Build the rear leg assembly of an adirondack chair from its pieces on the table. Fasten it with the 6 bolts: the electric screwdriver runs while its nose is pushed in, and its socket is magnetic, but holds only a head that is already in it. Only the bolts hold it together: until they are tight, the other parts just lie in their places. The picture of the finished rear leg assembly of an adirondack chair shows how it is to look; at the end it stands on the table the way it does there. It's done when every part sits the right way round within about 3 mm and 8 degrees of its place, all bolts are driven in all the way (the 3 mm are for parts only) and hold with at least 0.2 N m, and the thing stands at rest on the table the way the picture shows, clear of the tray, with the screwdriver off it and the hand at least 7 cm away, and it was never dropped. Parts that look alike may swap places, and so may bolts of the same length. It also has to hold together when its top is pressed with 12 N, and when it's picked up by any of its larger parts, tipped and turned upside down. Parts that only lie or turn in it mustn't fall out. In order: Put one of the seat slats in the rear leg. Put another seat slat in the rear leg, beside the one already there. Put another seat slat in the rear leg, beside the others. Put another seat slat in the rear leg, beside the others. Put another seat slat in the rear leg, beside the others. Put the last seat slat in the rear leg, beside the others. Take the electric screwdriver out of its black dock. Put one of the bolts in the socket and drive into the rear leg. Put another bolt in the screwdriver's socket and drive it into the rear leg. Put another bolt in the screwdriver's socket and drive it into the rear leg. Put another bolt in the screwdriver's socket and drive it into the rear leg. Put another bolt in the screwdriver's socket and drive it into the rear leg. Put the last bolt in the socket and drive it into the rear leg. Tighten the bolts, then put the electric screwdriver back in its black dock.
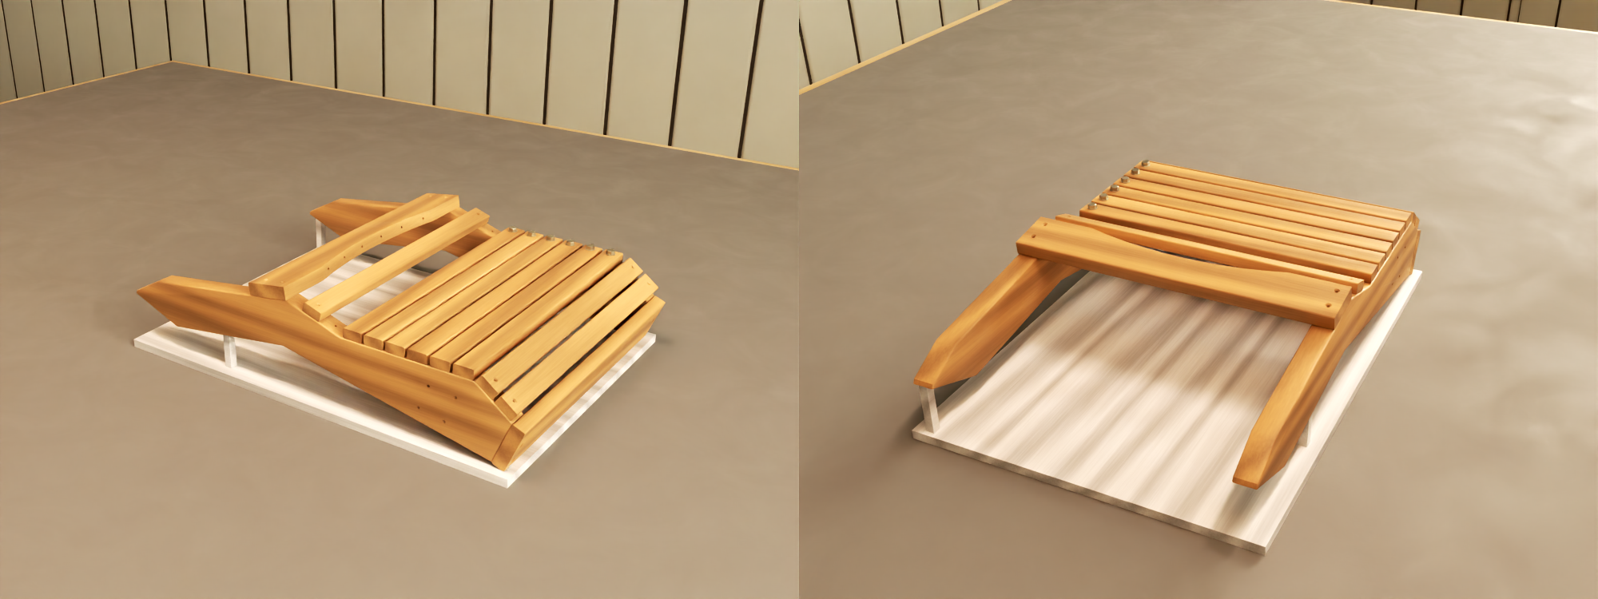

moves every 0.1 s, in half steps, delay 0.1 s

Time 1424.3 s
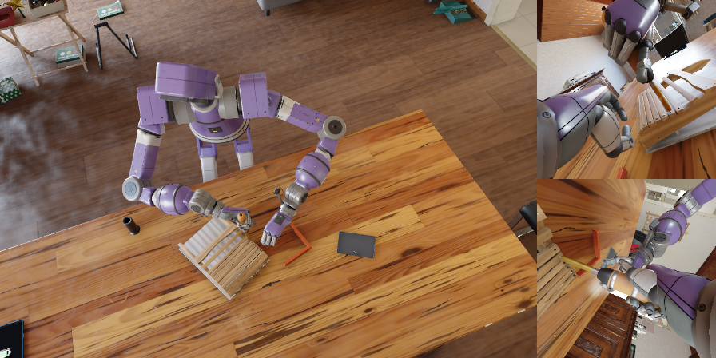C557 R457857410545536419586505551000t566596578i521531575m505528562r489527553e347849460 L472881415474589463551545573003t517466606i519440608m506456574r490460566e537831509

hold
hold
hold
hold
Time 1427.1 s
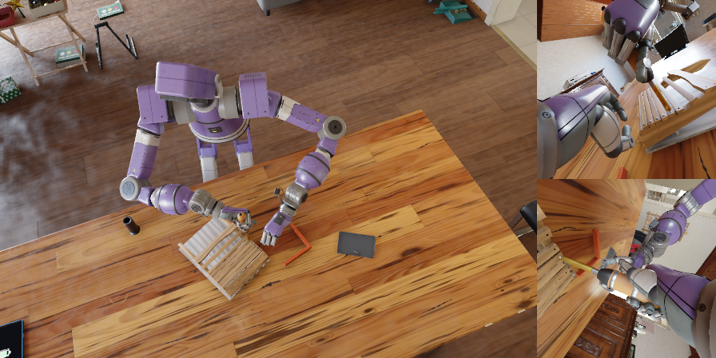C557 R457856410546536419586505551000t566596578i521531575m505528562r489527553e346846459 L472881415474589463551545573003t517466606i519440608m506456574r490460566e537831509

hold
hold
hold
hold
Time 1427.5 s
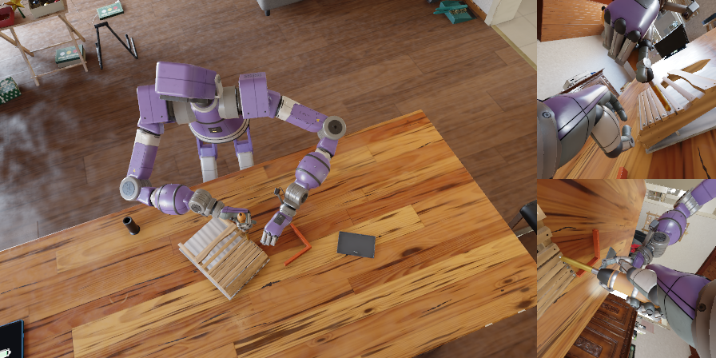C557 R457856410546536419586505551000t566596578i521531575m505528562r489527553e346846459 L472881415474589463551545573003t517466606i519440608m506456574r490460566e537831509

hold
hold
hold
hold
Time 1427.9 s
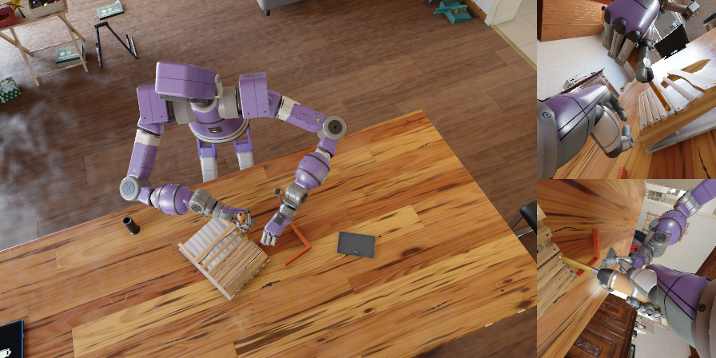C557 R457856410546536419586505551000t566596578i521531575m505528562r489527553e346846459 L472881415474589463551545573003t517466606i519440608m506456574r490460566e537831509

hold
hold
hold
hold
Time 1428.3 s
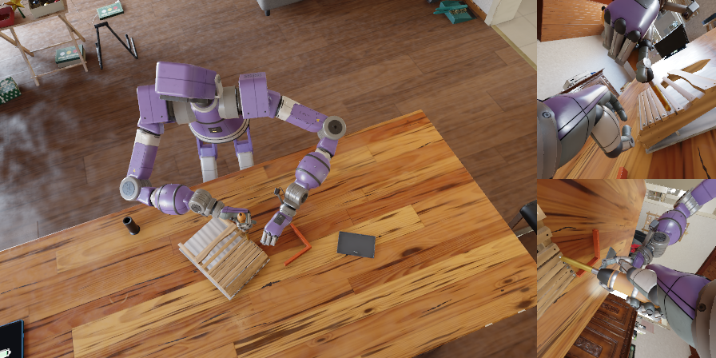C557 R457856410546536419586505551000t566596578i521531575m505528562r489527553e346846459 L472881415474589463551545573003t517466606i519440608m506456574r490460566e537831509

hold
hold
hold
hold
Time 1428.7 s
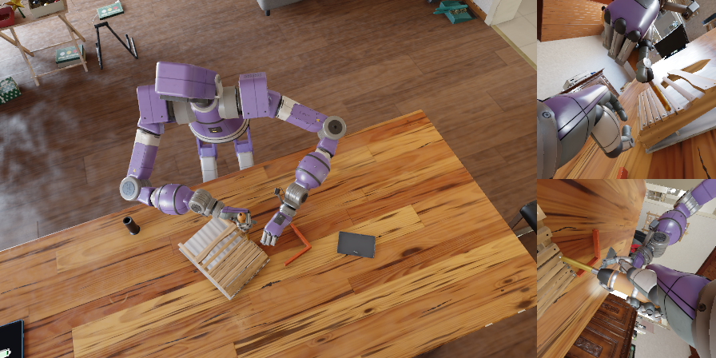C557 R457856410546536419586505551000t566596578i521531575m505528562r489527553e346846459 L472881415474589463551545573003t517466606i519440608m506456574r490460566e537831509

hold
hold
hold
hold
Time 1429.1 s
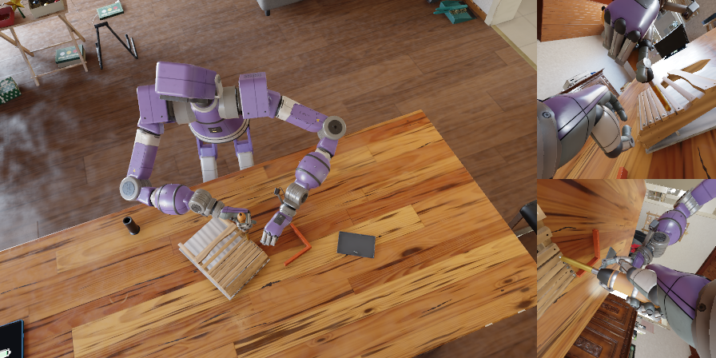C557 R457856410546536419586505551000t566596578i521531575m505528562r489527553e346846459 L472881415474589463551545573003t517466606i519440608m506456574r490460566e537831509

hold
hold
hold
hold
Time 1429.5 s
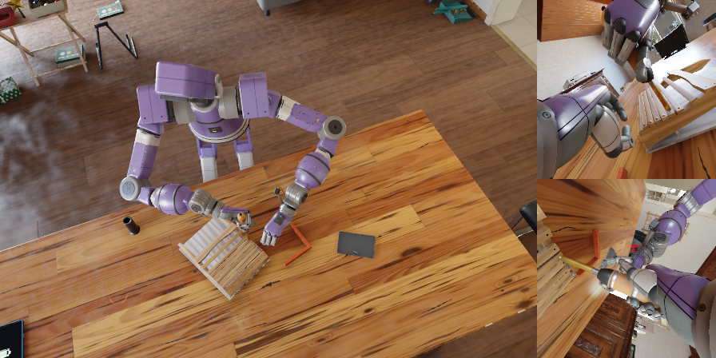C557 R457856410546536419586505551000t566596578i521531575m505528562r489527553e346846459 L472881415474589463551545573003t517466606i519440608m506456574r490460566e537831509

hold
hold
hold
hold
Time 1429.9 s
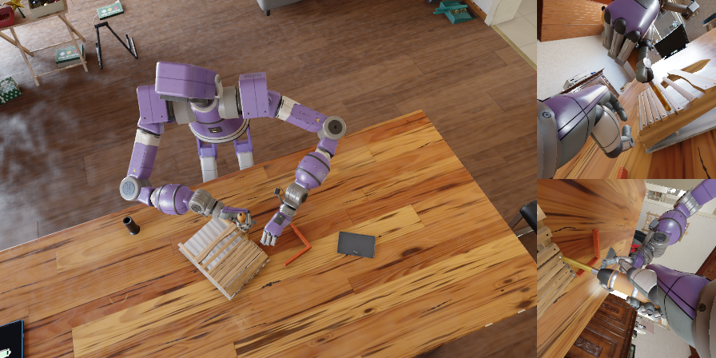C557 R457856410546536419586505551000t566596578i521531575m505528562r489527553e346846459 L472881415474589463551545573003t517466606i519440608m506456574r490460566e537831509

hold
hold
hold
hold
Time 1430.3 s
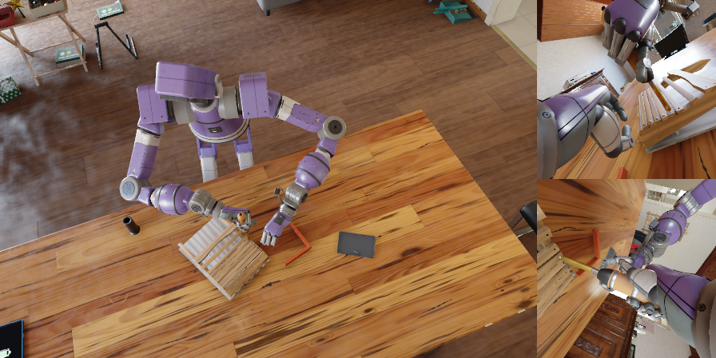C557 R457856410546536419586505551000t566596578i521531575m505528562r489527553e346846459 L472881415474589463551545573003t517466606i519440608m506456574r490460566e537831509

hold
hold
hold
hold
